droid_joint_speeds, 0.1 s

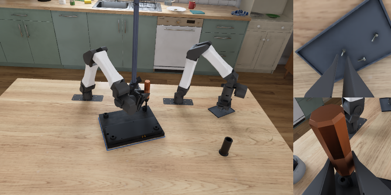R joints 42 25 97 58 22 90, 217 79 170, -63 69 -37, 74 67 0, 31. L joints -63 5 121 54 90 -81, 143 562 28, 0 0 -100, 31 95 0, 13. Camera 1206 48 850, -81 3 -58, 0 100 5

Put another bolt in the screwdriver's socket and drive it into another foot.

[0.01, 0.00, 0.00, -0.02, 0.03, 0.04, 0.71, 0.01, -0.01, 0.10, -0.06, 0.00, -0.20, 0.82]
